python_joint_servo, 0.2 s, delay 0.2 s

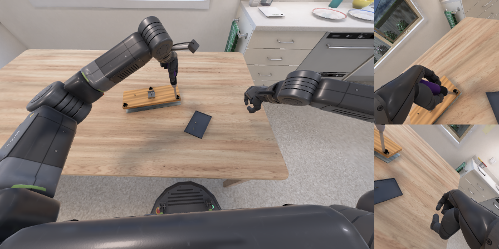R joints 110 73 -112 128 55 -62 65, 441 -286 143, 0 0 -100, 100 0 0, 2, tips 18 34 107, 18 60 108, 7 43 74, -10 40 66, -21 39 60. L joints 83 19 -66 89 46 -87 54, 586 25 205, 2 -1 -100, -99 12 -2, 22, tips 15 -27 123, 23 -63 125, 7 -65 125, -11 -44 56, -22 -42 51. Torso joints 245. Base. Head -3 53. Camera 106 -6 559, 53 -3 -85, -6 -100 0
right.servo_j([1.919, 1.277, -1.956, 2.236, 0.967, -1.083, 1.134])
right.gripper.move(0.002)
right.move_thumb(0.018, 0.034, 0.107)
right.move_index(0.018, 0.060, 0.108)
right.move_middle(0.007, 0.043, 0.074)
right.move_ring(-0.010, 0.040, 0.066)
right.move_little(-0.021, 0.039, 0.060)
left.servo_j([1.442, 0.323, -1.152, 1.550, 0.804, -1.519, 0.943])
left.gripper.move(0.022)
left.move_thumb(0.015, -0.027, 0.123)
left.move_index(0.023, -0.063, 0.125)
left.move_middle(0.007, -0.065, 0.125)
left.move_ring(-0.011, -0.044, 0.056)
left.move_little(-0.022, -0.042, 0.051)
torso.move(0.245)
base.move(0.000, 0.000, 0.000)
head.move(-0.059, 0.922)

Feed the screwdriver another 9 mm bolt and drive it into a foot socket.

right.servo_j([1.920, 1.276, -1.955, 2.236, 0.969, -1.083, 1.133])
right.gripper.move(0.003)
right.move_thumb(0.018, 0.034, 0.106)
right.move_index(0.018, 0.061, 0.108)
right.move_middle(0.007, 0.043, 0.073)
left.servo_j([1.438, 0.318, -1.159, 1.543, 0.804, -1.522, 0.941])
left.gripper.move(0.007)
left.move_thumb(0.013, -0.056, 0.111)
left.move_index(0.021, -0.050, 0.120)
left.move_middle(0.005, -0.049, 0.118)
left.move_ring(-0.010, -0.043, 0.056)
